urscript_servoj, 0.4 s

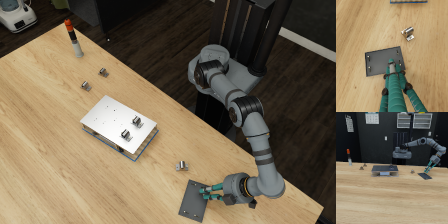R joints -26 -33 61 59 -60 99 74, 524 330 44, 25 -53 -81, -61 -73 30, 17. Torso joints 647. Base. Camera 866 438 1080, -42 -38 -83, -67 74 0
servoj([-0.4587, -0.5755, 1.0705, 1.0380, -1.0472, 1.7314, 1.2853])
rq_move(220)
set_torso([0.647])
set_base([0.000, 0.000, 0.0000])

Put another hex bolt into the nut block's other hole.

servoj([-0.4486, -0.5843, 1.0850, 1.0424, -1.0381, 1.7078, 1.3047])
rq_move(222)
